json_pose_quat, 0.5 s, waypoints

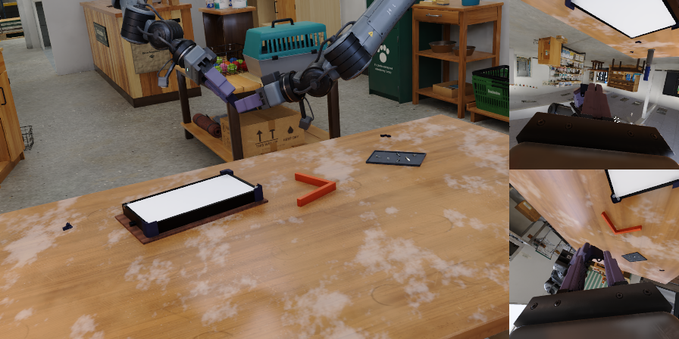R 225 29 273, -9 73 -68, -63 -57 -53, 36. L 233 73 247, 12 -94 -32, 99 10 6, 0. Base. Camera 1331 858 583, -77 -54 -35, -54 84 -10
{"right": {"position": [0.225, 0.029, 0.273], "rotation": [0.364, -0.868, 0.289, 0.172], "gripper": 0.036}, "left": {"position": [0.233, 0.073, 0.247], "rotation": [0.448, 0.559, 0.591, -0.370], "gripper": 0.000}, "base": [0.000, 0.000, 0.000]}

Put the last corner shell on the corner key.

{"right": {"position": [0.225, 0.028, 0.273], "rotation": [0.365, -0.868, 0.289, 0.171], "gripper": 0.033}, "left": {"position": [0.234, 0.072, 0.248], "rotation": [0.449, 0.558, 0.591, -0.371], "gripper": 0.003}, "base": [0.001, 0.009, 0.126]}
